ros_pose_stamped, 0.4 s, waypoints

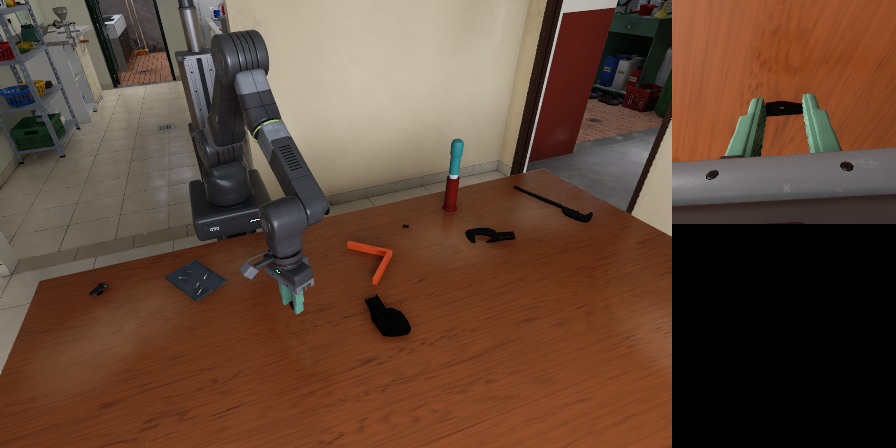R 640 66 66, 0 0 -100, -91 -42 1, 32. Base. Camera 1302 -40 703, -80 26 -55, 34 94 -4
pose: {position: {x: 0.6398, y: 0.0657, z: 0.0657}, orientation: {x: 0.842, y: -0.540, z: 0.000, w: 0.003}}
gripper: {position: 0.0315}
base: {forward: 0.0000, left: 0.0000, turn_left: 0.000}

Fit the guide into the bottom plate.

pose: {position: {x: 0.6865, y: 0.1947, z: 0.0602}, orientation: {x: 0.733, y: -0.680, z: 0.004, w: 0.001}}
gripper: {position: 0.0285}
base: {forward: 0.0001, left: -0.0001, turn_left: 0.000}
